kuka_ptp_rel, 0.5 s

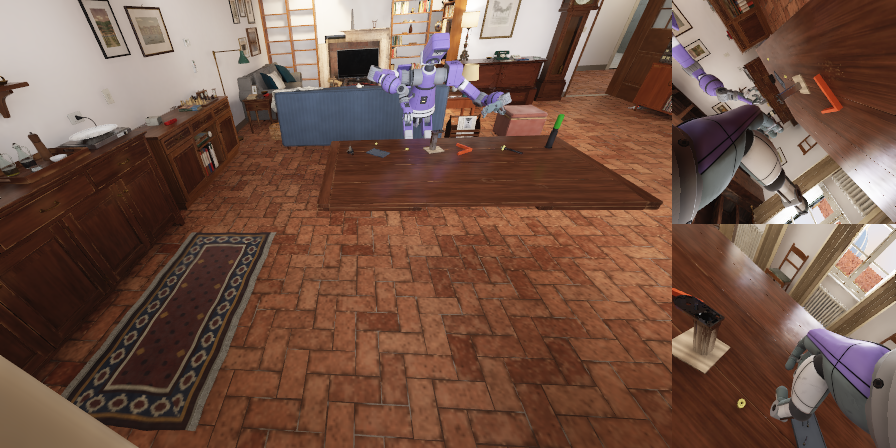R joints 143 53 -124 106 71 -44 50, 579 -201 950, 1 0 -100, 97 23 1, 17, tips 17 25 107, 17 69 108, 6 43 74, -10 40 66. L joints 23 52 23 97 119 -62 -156, 523 384 973, 98 -15 -15, 18 97 15, 96, tips 15 12 123, 21 -106 124, 4 -106 126, -13 -107 122. Torso joints 393. Base. Camera 2599 -532 1571, -80 -9 -59, -7 100 -5

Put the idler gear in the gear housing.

R: PTP_REL {A1 0.05, A2 0.01, A3 0.01, A4 0.12, A5 -0.08, A6 -0.07, A7 0.12}
R: GRIP(17.0)
L: PTP_REL {A1 -0.07, A2 -0.02, A3 0.11, A4 -0.01, A5 0.05, A6 -0.06, A7 -0.05}
SET_base({forward -0.5, left -19.9, turn_left 0.04})
